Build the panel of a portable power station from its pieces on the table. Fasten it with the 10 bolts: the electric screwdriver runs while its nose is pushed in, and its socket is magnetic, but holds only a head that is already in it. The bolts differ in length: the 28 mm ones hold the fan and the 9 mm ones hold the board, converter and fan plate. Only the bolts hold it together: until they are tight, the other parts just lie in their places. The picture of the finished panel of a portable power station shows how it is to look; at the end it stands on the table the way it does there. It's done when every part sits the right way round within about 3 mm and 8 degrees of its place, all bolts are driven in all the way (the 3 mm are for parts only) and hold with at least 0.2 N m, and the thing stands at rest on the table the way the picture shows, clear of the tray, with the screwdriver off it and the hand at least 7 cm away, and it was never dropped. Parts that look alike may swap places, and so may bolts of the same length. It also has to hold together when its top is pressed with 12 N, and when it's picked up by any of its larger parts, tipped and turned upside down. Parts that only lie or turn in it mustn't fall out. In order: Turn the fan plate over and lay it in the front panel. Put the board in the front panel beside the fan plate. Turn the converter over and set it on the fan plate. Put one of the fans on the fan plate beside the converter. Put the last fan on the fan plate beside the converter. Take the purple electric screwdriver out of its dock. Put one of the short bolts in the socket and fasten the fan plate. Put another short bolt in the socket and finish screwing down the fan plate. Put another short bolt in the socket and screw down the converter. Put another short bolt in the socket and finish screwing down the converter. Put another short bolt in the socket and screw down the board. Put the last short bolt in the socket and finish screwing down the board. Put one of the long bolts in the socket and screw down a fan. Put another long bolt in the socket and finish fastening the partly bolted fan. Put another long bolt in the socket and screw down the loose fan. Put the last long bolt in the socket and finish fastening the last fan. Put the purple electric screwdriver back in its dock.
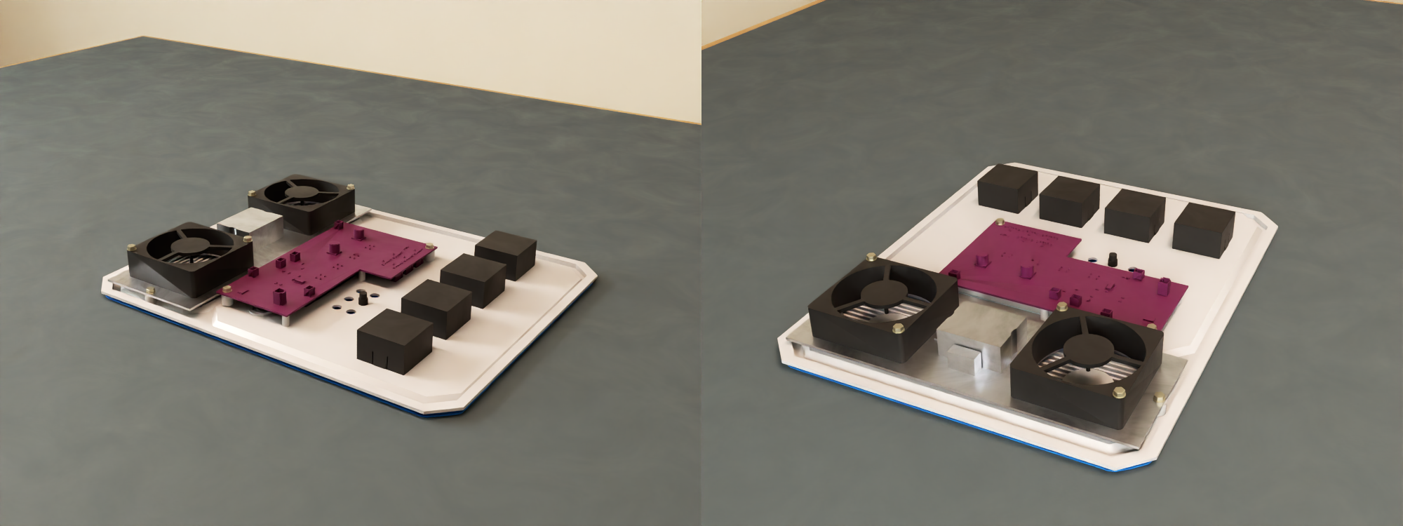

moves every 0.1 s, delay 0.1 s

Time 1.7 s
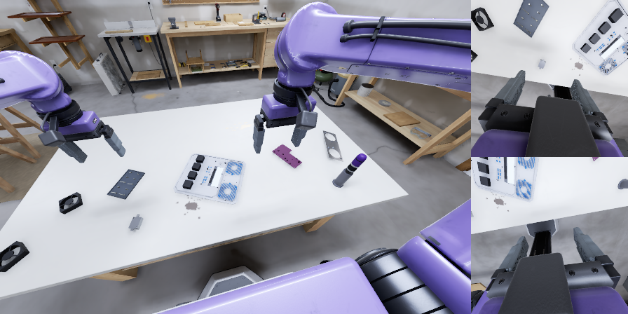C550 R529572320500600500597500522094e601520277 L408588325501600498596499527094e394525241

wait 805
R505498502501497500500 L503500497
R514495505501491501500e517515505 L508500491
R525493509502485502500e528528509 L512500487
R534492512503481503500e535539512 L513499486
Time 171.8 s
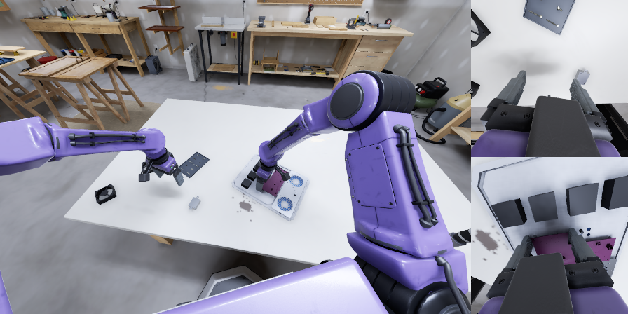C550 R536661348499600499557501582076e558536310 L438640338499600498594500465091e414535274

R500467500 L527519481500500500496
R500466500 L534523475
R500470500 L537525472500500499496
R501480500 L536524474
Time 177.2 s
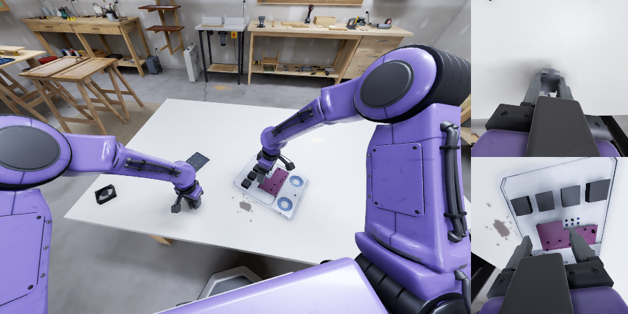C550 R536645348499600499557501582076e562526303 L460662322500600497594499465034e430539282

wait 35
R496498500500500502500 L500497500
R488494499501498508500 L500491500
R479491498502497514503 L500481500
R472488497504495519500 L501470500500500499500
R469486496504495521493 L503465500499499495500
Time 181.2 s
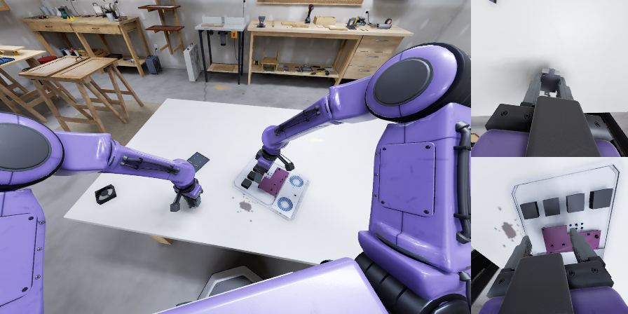C550 R532644348489599500554506584079e566526302 L460658322500600497594499465034e430537281

R468485496504495521500 L506469502496497489500
R467484496504495521497 L507476505494496483500
R466484497504494522500 L509484507493496480500
R467484497504494522500 L509488507493495479500
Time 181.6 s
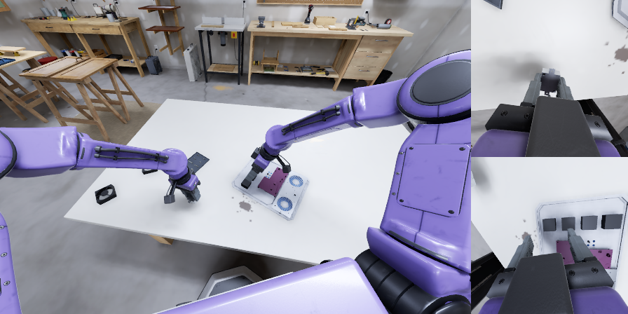C550 R520639347464593503546515588071e579528302 L462647323514599493594485468034e420535276

R469484496504494522500 L509491506493495479500
R470483496504495522496 L510491506493495479500
R469483495504495522500 L509491506493495479500
R468483496504495522500 L509491506493495479500
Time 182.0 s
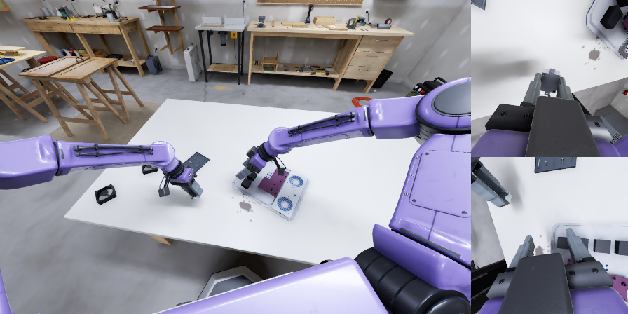C550 R509633345440580504535521591067e592537303 L466643325539591487588459476034e407543275

R469483496504494522500 L509491506493495479500
R470482496504494522497 L509491506493495479500
R470482495504494522507 L509490507494495479500
R470482495503495522500 L508490507494495479500e484533497
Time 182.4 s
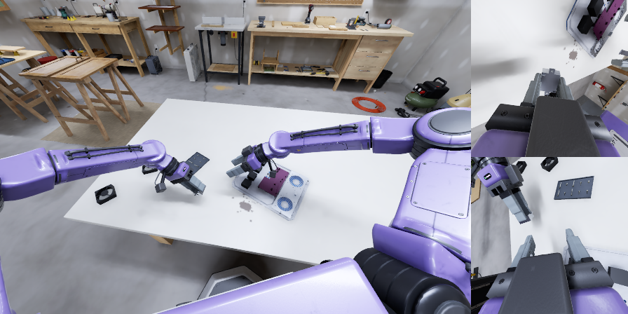C550 R498627344422562503522524594064e602551305 L469640328562577482576436486034e398554274

R470482495503495522500 L508490507493495479500
R474483496503495520496 L507490507493495479500
R480486497503496516500 L508489507493495479500
R488491498502498511500 L507489508493495479500
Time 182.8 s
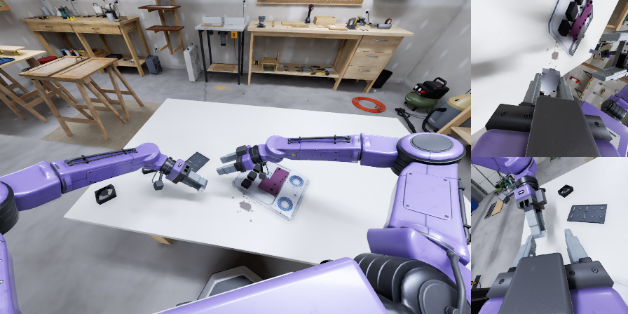C550 R488621342409541499510525596060e606566306 L471635331580557481558418496034e394564273

R493495498501499506500 L507488508493495479500
L507488508493495479500
L507488508494494479500
L506488508493494479500
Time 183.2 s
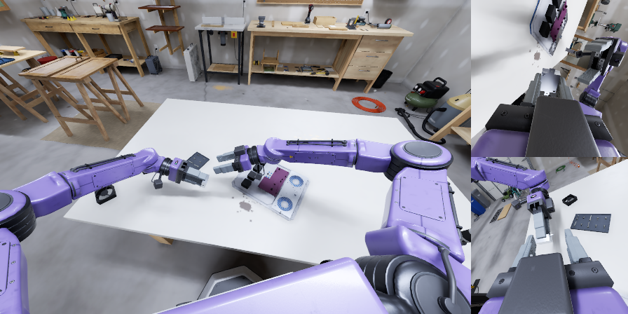C550 R485619342406534499507524597060e606572307 L473631334593534483535406506034e393574273

L506488508493495479500
L505488508493495479500
L505488508493495479500
L505488508493495479500
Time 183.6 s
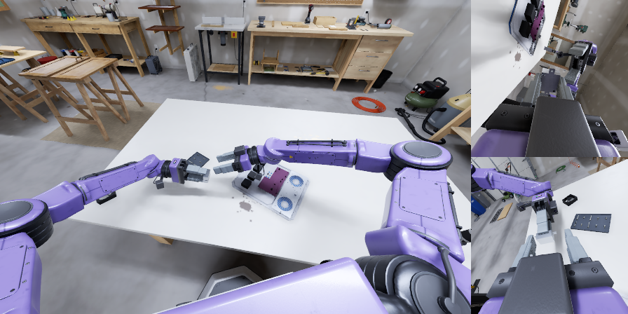C550 R485619342406534498507524597060e606572307 L475627337599508487509402515034e393583273

L505488508493495479500
L504488509494495479500
L503489509494495479500
L502490508494495481500
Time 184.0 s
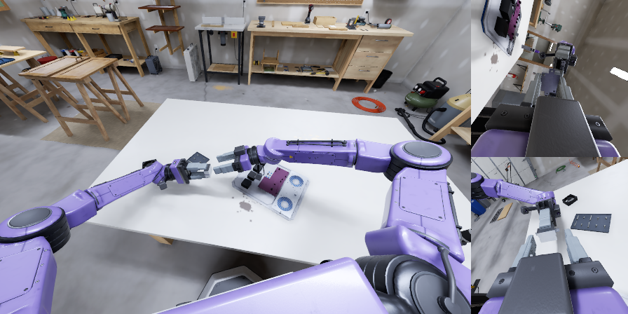C550 R485619342406534498507524597060e606572307 L476622340598481494483404523034e396592273

L502493506495496486500
L501495503497498492500
hold
hold
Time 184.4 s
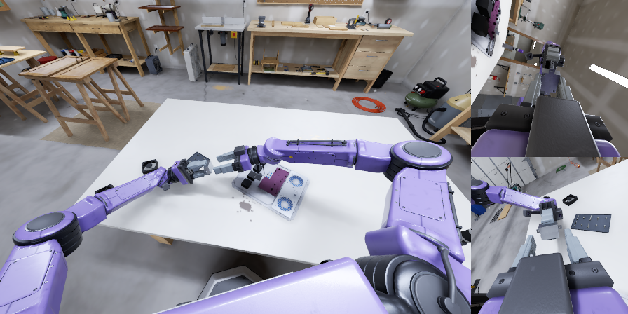C550 R485619342406534498507524597060e606572307 L476620342594466499467409527034e398599273

hold
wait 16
R494502499500500501500
R487505498501500502500
R482507498
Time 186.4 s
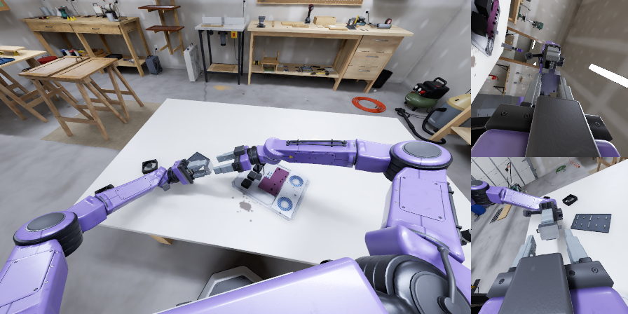C550 R485620342406534498507524597060e606573307 L476620342594466499467409527034e398599273

R482506499
R485504500
R489504500
R494502500
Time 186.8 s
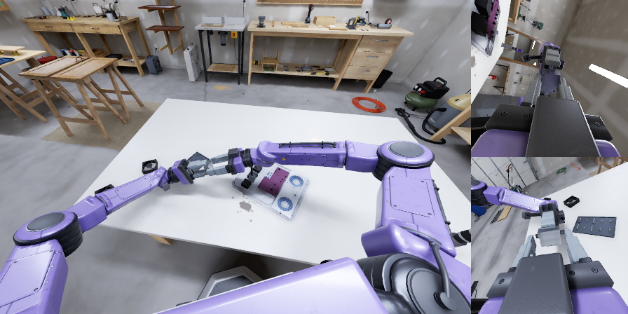C550 R479622341405532498506523597060e602575310 L476620342594466499467409527034e398599273

hold
hold
R500500499500500500496
hold
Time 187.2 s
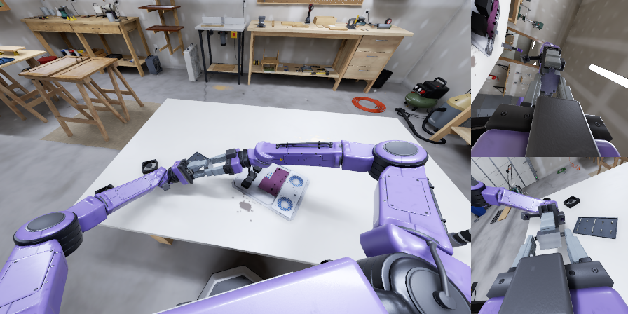C550 R477622341405532499507523597060e601576311 L476620342594466499467409527034e398599273

R500500500500500500496
R500500500
R500500500500500500496
hold
